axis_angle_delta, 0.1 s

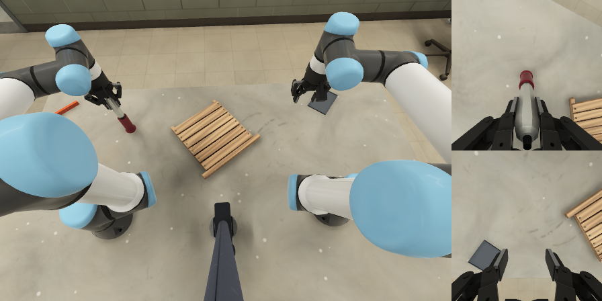R 421 -330 221, 1 0 -100, 0 100 0, 61. L 465 411 185, 0 -1 -100, 38 -92 1, 27. Camera -97 -3 844, 45 -2 -89, -5 -100 0

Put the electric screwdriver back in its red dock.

right rotation: 0.28 0.74 -0.61 0.1
left position: 0.0 -0.1 -0.1; rotation: -0.29 0.03 -0.96 0.3; gripper: 1.7
